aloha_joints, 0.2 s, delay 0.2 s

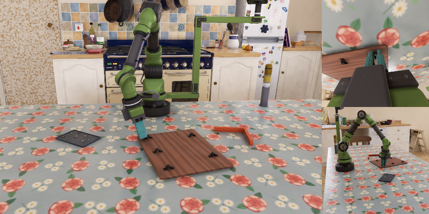R joints 4 29 -18 115 14 57 21, 346 -66 32, -6 25 -97, -98 -22 0, 12. Camera 1259 -83 433, -95 9 -31, 9 100 1
[0.065, 0.515, -0.309, 2.012, 0.238, 0.989, 0.367, 0.13]

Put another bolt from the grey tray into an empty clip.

[0.030, 0.455, -0.374, 1.968, 0.138, 1.114, 0.492, 0.13]
